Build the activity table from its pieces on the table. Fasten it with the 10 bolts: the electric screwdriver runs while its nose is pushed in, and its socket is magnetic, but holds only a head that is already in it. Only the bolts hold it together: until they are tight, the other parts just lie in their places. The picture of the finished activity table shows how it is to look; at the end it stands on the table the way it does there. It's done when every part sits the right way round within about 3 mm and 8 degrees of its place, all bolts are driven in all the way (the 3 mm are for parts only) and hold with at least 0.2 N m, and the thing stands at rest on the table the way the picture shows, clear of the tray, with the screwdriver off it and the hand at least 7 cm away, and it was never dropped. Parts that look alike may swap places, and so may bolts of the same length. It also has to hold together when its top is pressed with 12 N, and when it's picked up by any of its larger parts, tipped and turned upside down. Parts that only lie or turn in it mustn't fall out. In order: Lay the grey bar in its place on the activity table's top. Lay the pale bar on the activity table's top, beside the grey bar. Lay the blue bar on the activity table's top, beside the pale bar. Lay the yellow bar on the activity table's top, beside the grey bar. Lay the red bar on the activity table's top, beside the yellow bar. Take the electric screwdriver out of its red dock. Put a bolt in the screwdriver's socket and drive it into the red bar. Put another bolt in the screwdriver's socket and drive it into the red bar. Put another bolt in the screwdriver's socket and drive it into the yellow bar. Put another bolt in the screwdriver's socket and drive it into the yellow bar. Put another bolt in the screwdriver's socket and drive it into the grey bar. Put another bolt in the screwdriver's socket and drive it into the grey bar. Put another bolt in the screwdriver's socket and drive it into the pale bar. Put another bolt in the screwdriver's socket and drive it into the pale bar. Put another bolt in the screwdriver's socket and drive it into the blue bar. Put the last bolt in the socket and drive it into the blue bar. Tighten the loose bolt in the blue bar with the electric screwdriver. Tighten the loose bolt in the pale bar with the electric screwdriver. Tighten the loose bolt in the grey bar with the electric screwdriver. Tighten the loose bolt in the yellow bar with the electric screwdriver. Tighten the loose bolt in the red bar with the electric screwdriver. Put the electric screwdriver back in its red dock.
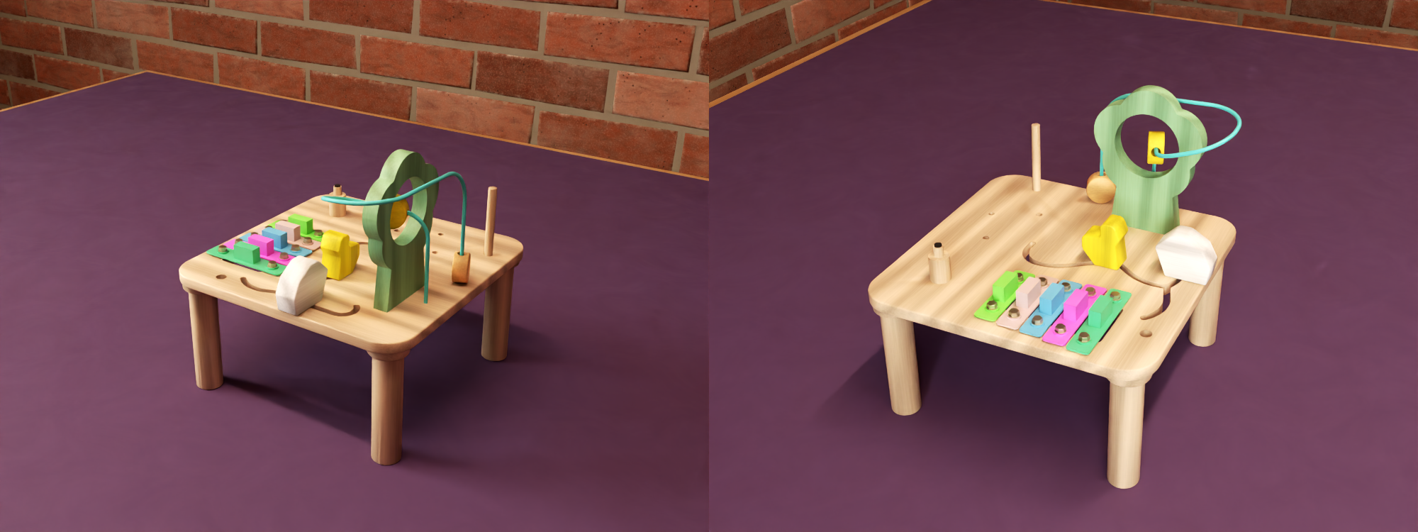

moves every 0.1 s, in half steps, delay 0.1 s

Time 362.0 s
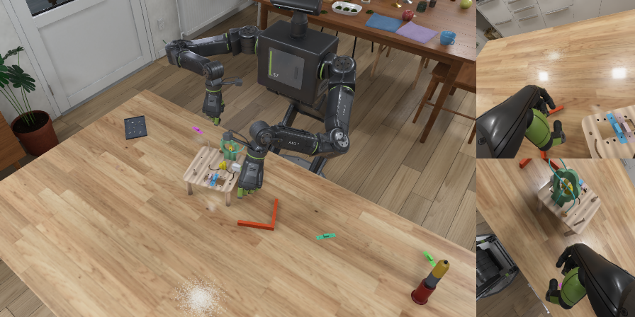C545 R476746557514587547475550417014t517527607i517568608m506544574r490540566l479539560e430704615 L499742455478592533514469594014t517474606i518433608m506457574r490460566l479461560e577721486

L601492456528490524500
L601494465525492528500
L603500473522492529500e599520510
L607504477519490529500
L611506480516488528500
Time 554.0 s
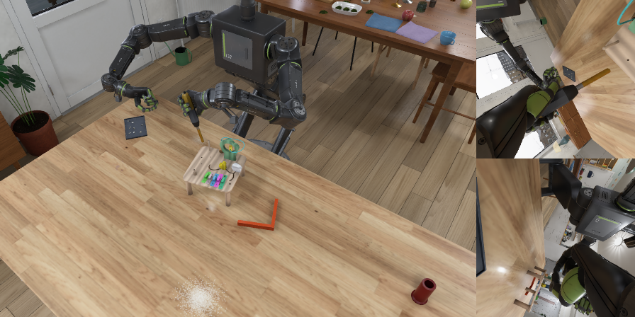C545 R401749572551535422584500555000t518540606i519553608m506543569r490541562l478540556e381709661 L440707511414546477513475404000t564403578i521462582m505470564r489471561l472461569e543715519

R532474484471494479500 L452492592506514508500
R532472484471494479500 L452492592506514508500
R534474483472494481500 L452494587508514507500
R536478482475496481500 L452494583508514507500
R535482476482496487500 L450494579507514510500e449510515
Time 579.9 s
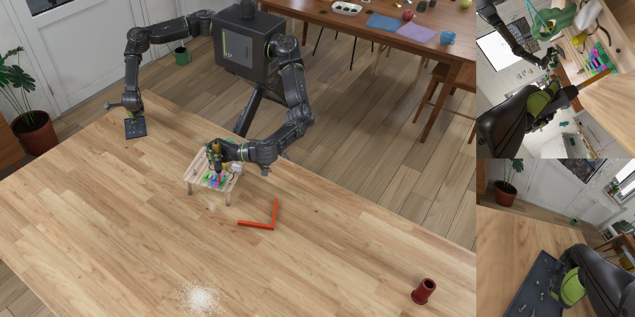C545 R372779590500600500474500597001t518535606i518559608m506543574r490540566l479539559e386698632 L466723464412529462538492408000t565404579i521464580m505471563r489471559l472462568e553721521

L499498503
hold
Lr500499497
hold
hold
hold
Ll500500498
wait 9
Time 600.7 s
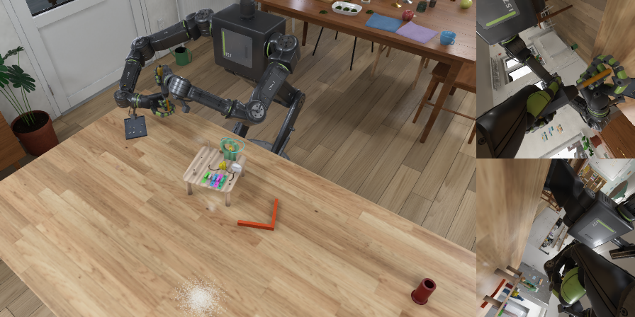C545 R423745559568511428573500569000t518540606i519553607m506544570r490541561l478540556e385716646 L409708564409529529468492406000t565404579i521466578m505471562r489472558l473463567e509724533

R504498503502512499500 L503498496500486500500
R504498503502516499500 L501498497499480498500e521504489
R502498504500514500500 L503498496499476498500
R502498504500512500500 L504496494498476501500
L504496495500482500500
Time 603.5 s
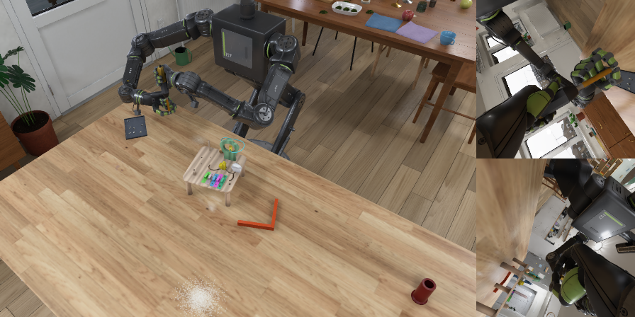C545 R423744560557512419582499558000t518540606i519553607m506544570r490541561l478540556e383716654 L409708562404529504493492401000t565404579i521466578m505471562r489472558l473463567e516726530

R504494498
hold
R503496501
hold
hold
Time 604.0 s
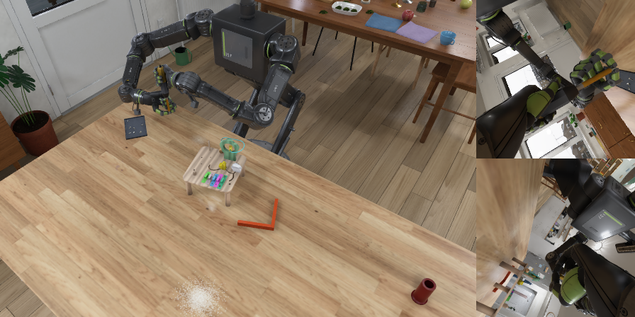C545 R423743559557512419582499558000t518540606i519553607m506544570r490541561l478540556e383716654 L409708561404529504493492401000t565404579i521466578m505471562r489472558l473463567e516726530

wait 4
R503496501
R504494498498498501500
R502494499498492501500
R503496501500490500500
R503498501500498500500
R504498503500510500500
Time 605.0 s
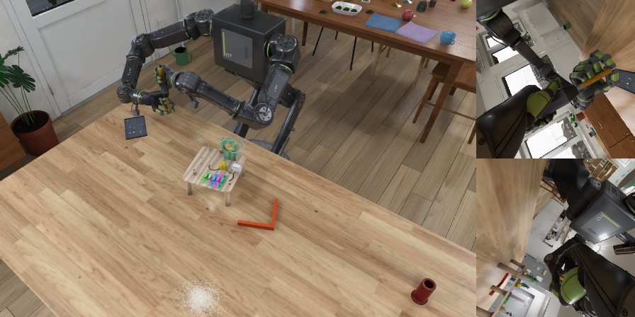C545 R423743559561511422579500561000t518540606i519553607m506544570r490541561l478540556e384716652 L409708561404529504493492401000t565404579i521466578m505471562r489472558l473463567e516726530

R504496503500516500500
R504498503500514500500
R503498501500502500500
R500498500500492500500e500494482
R502498499501490502500
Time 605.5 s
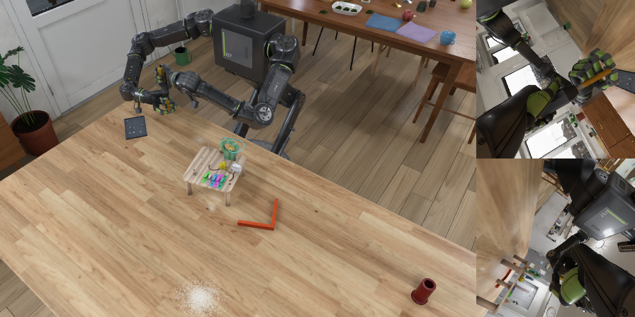C545 R423743560554511417584499555000t517540606i519553607m506544570r490541561l478540556e383716656 L409708562404529504493492401000t565404579i521466578m505471562r489472558l473463567e516726530

R503498501501492502500
R503498501500496500500
hold
R504496500
hold
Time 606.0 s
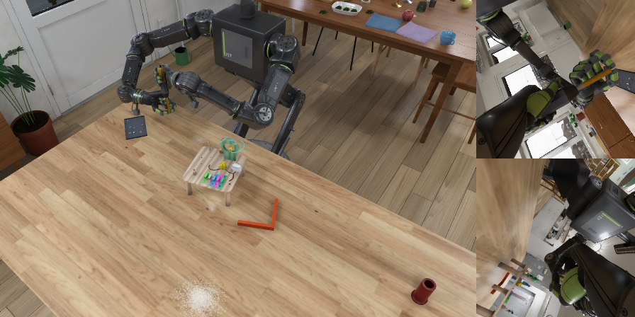C545 R423743560559511420580499559000t517540606i519553607m506544570r490541561l478540556e383715653 L409708561404529504493492401000t565404579i521466578m505471562r489472558l473463567e516726530

hold
hold
hold
hold
R503498501
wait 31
R503498501
Ri500499500
Rt500499500i500501500
Rt500496500i500504500
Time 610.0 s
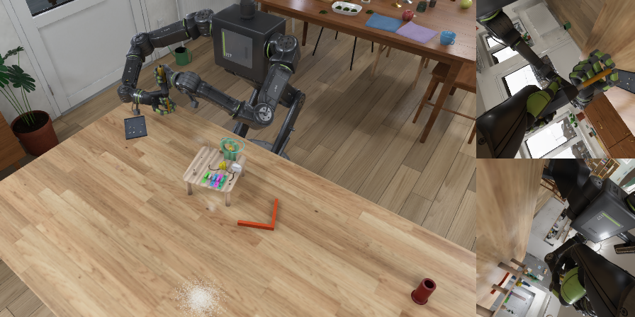C545 R423743560559511420580499559000t517540606i519553608m506544570r490541561l478540556e383715653 L409708561404529504493492401000t565404579i521466578m505471562r489472558l473463567e516726530

Rt500494501i499505500
Rt500496500i499505500m500500501r500500501l500500501
Rm500500502r500500502l500499502
Rm500500502l500499503
R503498501m500500502r500500502
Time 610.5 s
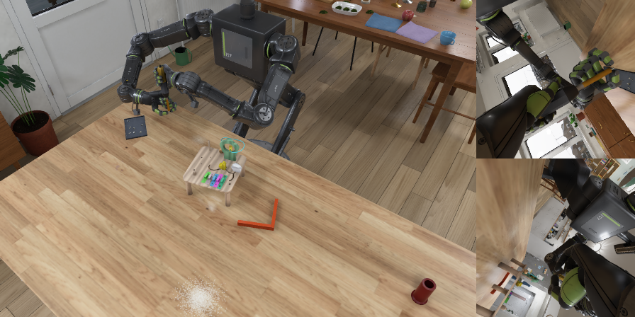C545 R423743560559511420580499559002t517535606i518559607m507544571r490541563l478540557e383715653 L409708561404529504493492401000t565404579i521466578m505471562r489472558l473463567e516726530

R500500504m500500502r500500502
R497502508l501500501
R493502513m500500502r500500502
R490504516r500499501 L504498495499500498500
R487508522 L512498480499498494500
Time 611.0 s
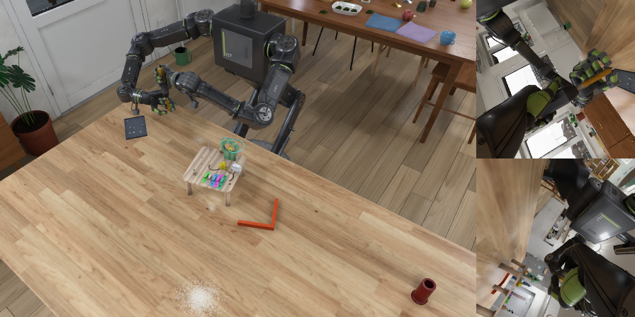C545 R421744562559511420581499559002t517535606i518559608m507544574r490541565l479539559e383715655 L409708561404529504493492401000t565404579i521466578m505471562r489472558l473463567e516726530

R484512526499500503500 L521500458499498489500
R488508517496498509500t500501500i500499500m500500498r500500499l500500499 L527506439499498485500
R493504508492496515500m500500497r500500498l500500498 L530512426498498483500
R488504504487494522500m500500497r500500497l500500498 L528512418500498482500
R485508505483494529500m500500502r500500501l500500501 L526510415500496482500e514470484
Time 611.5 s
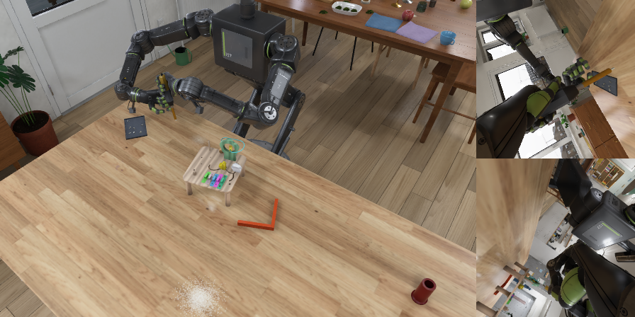C545 R417746566560512421579508561001t518535606i518559608m507544572r490540564l479539558e383714658 L414711547408540502494492401000t565404579i521466578m505471562r489472558l473463567e520723527

R482508505482492531500m500500502 L529510411500494482500
R482508505482490531500 L532512409500492482500
R483508506482488531500m499500501 L535514410501490484500
R483508506482488531500 L537514414503488485500
R483508506481488532500m500500501 L539510413503486487500
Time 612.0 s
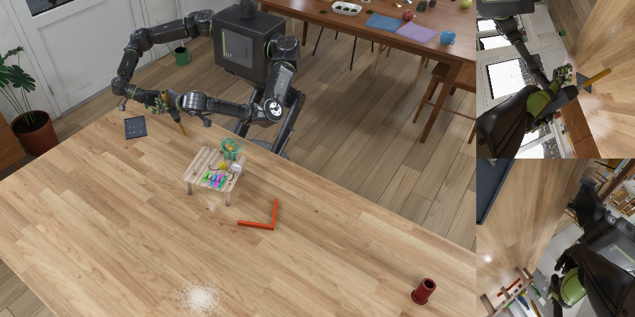C545 R412750567562516424567540563000t518536606i518558608m506543574r490540566l479539559e382711659 L422716522415553497499493400000t565404579i521466578m505471562r489472558l473463567e524716523

R483508506481488532500 L538506416502486490500e515476490
R485506505482486531500 L540506415503486492500
R485506505484484531500 L543506413502484495500
R483510506483484529500 L548506413501484497500r499499497
R481510507483482529500 L549504412502484499500
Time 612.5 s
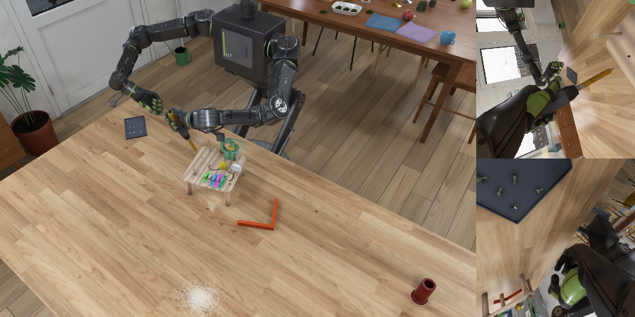C545 R407753569567522429543567561000t518536606i518558608m507543574r490540566l479539559e381708660 L433719498420559488512496401000t565404579i521466578m505471562r489472557l473463567e528711521

R481508507483482529500 L547504416500484500500
R483508506483482529500e497486499 L548502417498484501500
R485510505483482529500 L551500420499484503500
R484510504483480529500 L557498422499484503500
R482510505485478528500 L555502427497484504500
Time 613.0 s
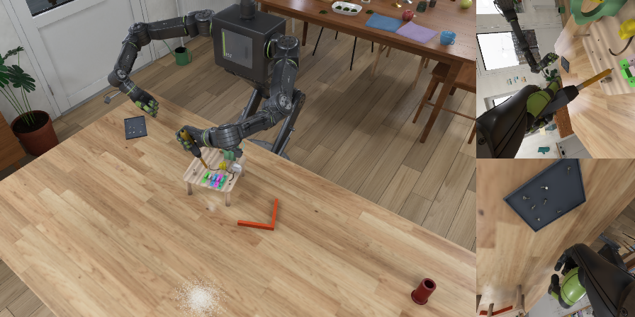C545 R402756571571530437512584553000t518536606i518558608m507543574r490540566l479539559e381705661 L446721475421557477526497404000t565404579i521466578m505471562r489472557l473463567e531707519

R480508506485478528500 L548504440496486505500
R481508507485478528500 L534516460497488504500
R481508507485478528500 L520520481498492501500
R481506507487478527500 L509514495498496501500i501501495
R484504508487478527500 L504502503500498500500
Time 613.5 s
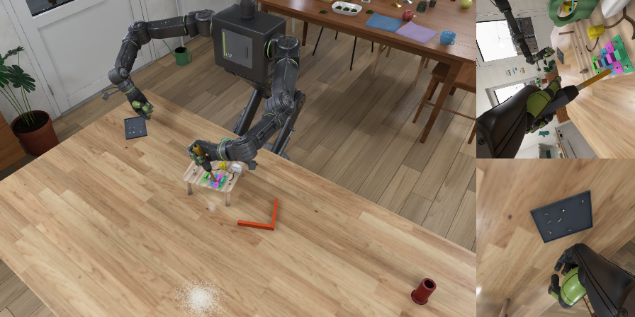C545 R397760572575541448480589540000t518536606i518558608m507543574r490540566l479539559e381704662 L455724462422553468536496407000t565404579i521466578m505471562r489472557l473463567e533705518

R484506508487476527500 Lr500499497
R484508508489476526500
R483508506489476526500
R482506505489476526500
R483506506490474525500
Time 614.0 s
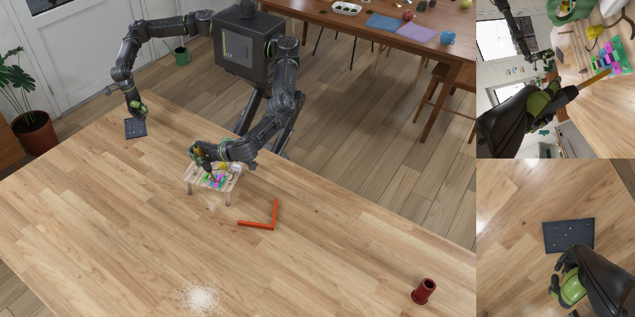C545 R392762574574554459451584522000t518536606i518558608m507543574r490540566l479539559e380703664 L455725462422553467536496407000t565404579i521467577m505471562r489472557l473463567e534706518

R481506507490474525500
R480506506490474525500
R482506505490474525500
R485506505491474527500
R487508505491472527500
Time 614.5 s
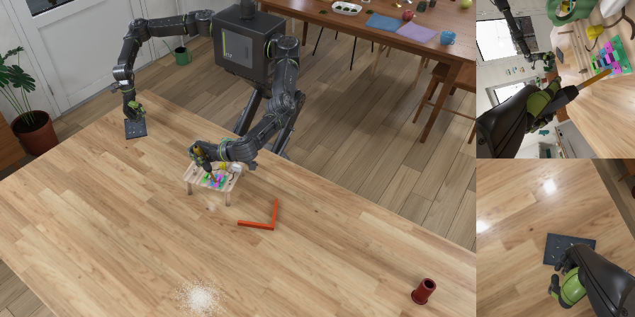C545 R386765576568567472430571500000t518536606i518558608m507543574r490540566l479539559e380703666 L455725462422553467536496407000t565404579i521467577m505471562r489472557l473463567e534706518

R488508506492472524500
R486508507494474523500
R484506508495474525500e500492504
R486506507493472526500
R483506506493472526500
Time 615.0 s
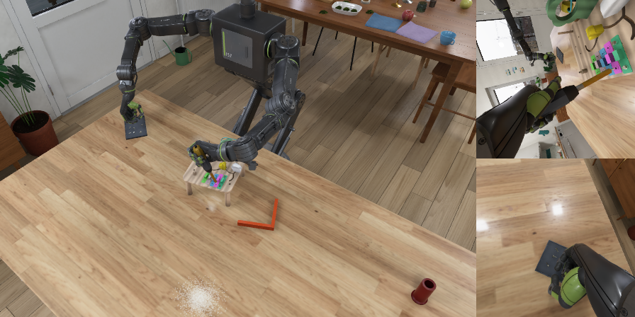C545 R382768578557581484418552476000t518536606i518558608m507543574r490540566l479539559e381702668 L455725462422553467536496407000t565404579i521467577m505471562r489472557l473463567e534706518

R483510506496472527500
R485508505498472526500
R487506505497472524500
R486506507495472525500
R487508509496472527500
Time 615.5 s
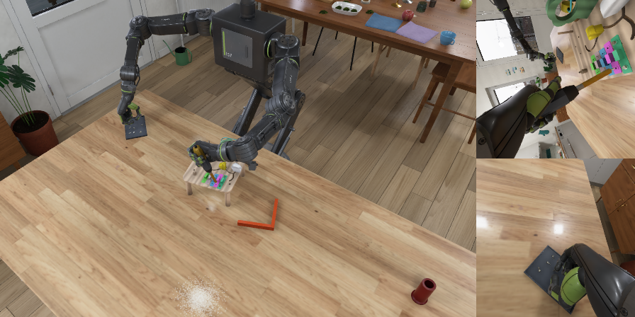C545 R376771579539592493418531452000t518536606i518558608m507543574r490540566l479539559e381702670 L455725462422553467536496407000t565404579i521467577m505471562r489472557l473463567e534705518

R488508508498474526500
R488508508498474526500
R489508505498472526500
R493510504500472527500
R499514503499474525500
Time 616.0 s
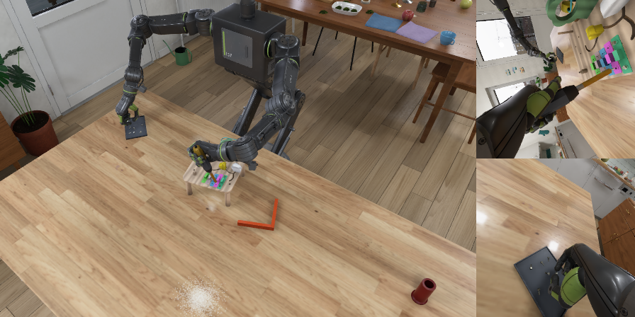C545 R372775581517599498428511431000t518536606i518558608m507543574r490540566l479539559e381703673 L455725462422553467536496407000t565404579i521467577m505471562r489472557l473463567e534705518

R504516503500478522500
R504512503500484518500
R503508501499488512500
hold
R503500501499498503500
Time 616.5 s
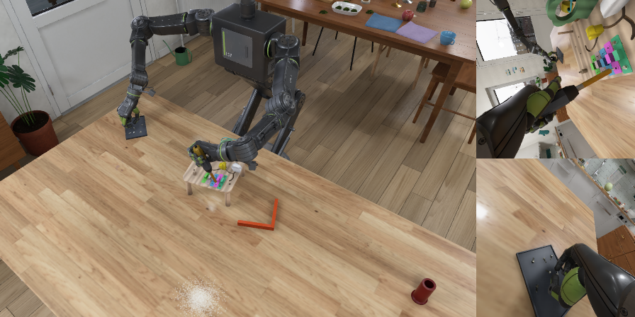C545 R371778582501600500440500420000t518536606i518558608m507543574r490540566l479539559e382704674 L455725462422553467536496407000t565404579i521467577m505471562r489472557l473463567e533705518

hold
R504498503500500500500
hold
hold
hold
hold
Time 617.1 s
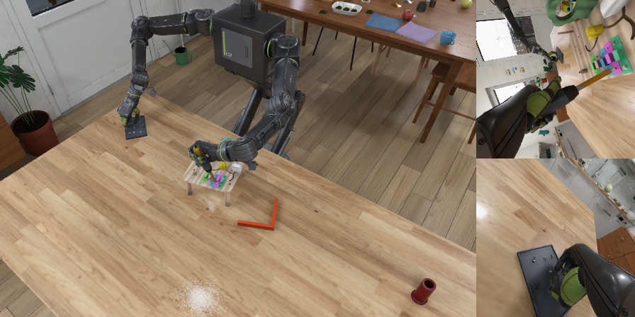C545 R371778582500600500440500420000t518536606i518558608m507543574r490540566l479539559e382704674 L455725462422553467536496407000t565404579i521467577m505471562r489472557l473463567e533705518

hold
hold
hold
hold
hold
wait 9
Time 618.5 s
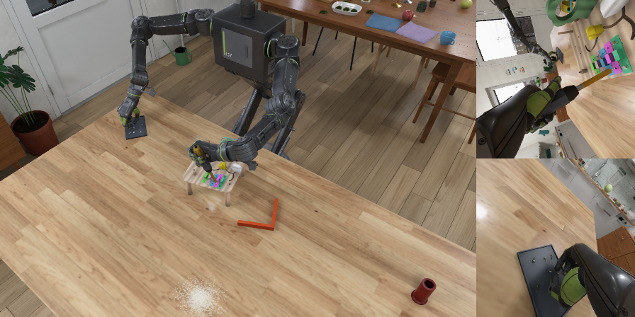C545 R371778582500600500440500420000t518536606i518558608m507543574r490540566l479539559e382704674 L455725462422553467536496407000t565404579i521467577m505471562r489472557l473463567e533705518

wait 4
L502498504
L497502504501500497500
L497506504500500496500
L499504503
L501502502
L502500504
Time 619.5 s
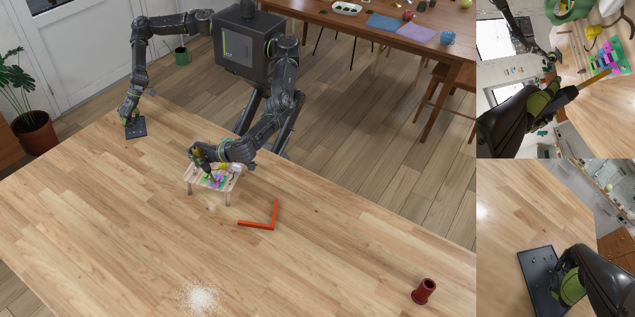C545 R371779582500600500440500420000t518536606i518558608m507543574r490540566l479539559e382704674 L454726462423555467536496407000t565404579i521467577m505471562r489472557l473463567e532705519

L504500503
hold
L501498502
L499496503
L499496503
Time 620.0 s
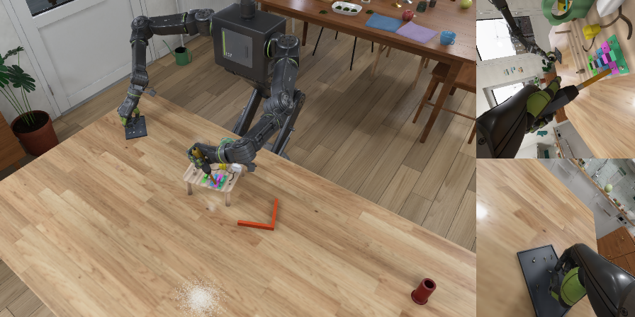C545 R371778582500600500440500420000t518536606i518558608m507543574r490540566l479539559e382704674 L454727462423555467536496407000t565404579i521467577m505471562r489472557l473463567e532705519

L499496503
hold
L502498504
L508494507497500504500
L517488512493500513500e550534497
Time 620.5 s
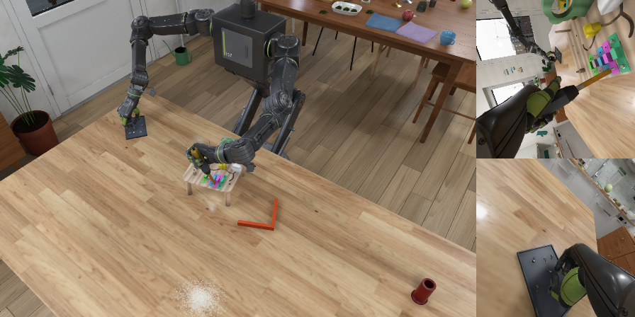C545 R371778582500600500440500420000t518536606i518558608m507543574r490540566l479539559e382704674 L453727462423555467536496407000t565404579i521467577m505471562r489472557l473463567e531704519

L526484516489500519500
L529484517489500522500
R500496500 L528484515489500523500
L528488515489502522500
L522492513490502516500
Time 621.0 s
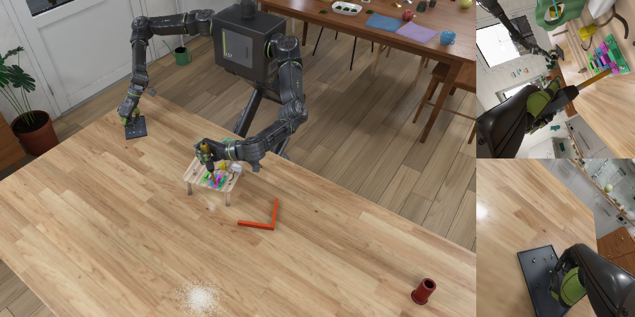C545 R371778582500600500440500420000t518536606i518558608m507543574r490540566l479539559e382705674 L459724465415538463538493408000t565404579i521467577m505471562r489472557l473463567e547716519

L511494508496500509500
hold
hold
hold
hold
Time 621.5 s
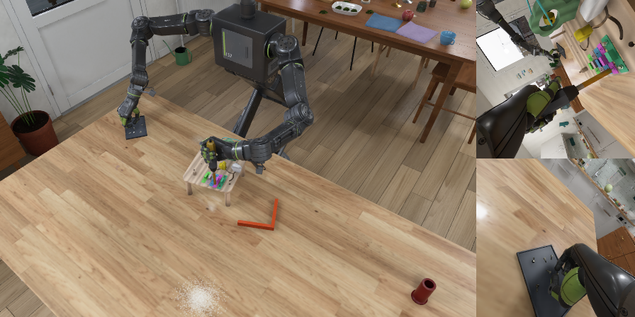C545 R371778582500600500440500420000t518536606i518558608m507543574r490540566l479539559e382705674 L461723466412529462538492408000t565404579i521467577m505471562r489472557l473463567e551720521

hold
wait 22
L504498503
L505498502
hold
hold
